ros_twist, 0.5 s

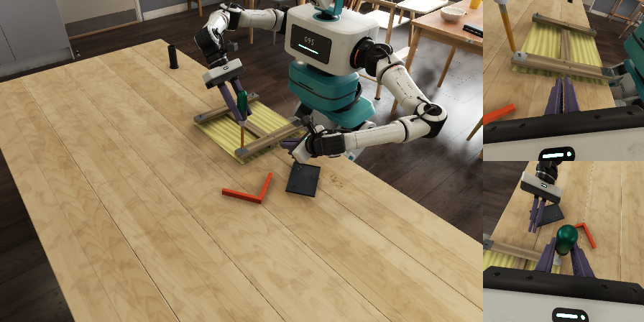R 554 123 206, -7 62 -78, 99 11 -1, 32. L 426 196 71, -11 -82 -55, -93 -11 35, 5. Base. Camera 1138 889 839, -46 -61 -65, -80 60 -1

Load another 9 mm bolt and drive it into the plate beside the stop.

right_twist: {linear: {x: 0.008, y: 0.001, z: -0.013}, angular: {x: 0.00, y: 0.00, z: 0.00}}
right_gripper: {position: 0.000}
left_twist: {linear: {x: -0.019, y: 0.125, z: -0.027}, angular: {x: 1.17, y: 0.52, z: 0.20}}
left_gripper: {position: 0.007}
cmd_vel: {linear: {x: 0.000, y: 0.000}, angular: {z: 0.000}}
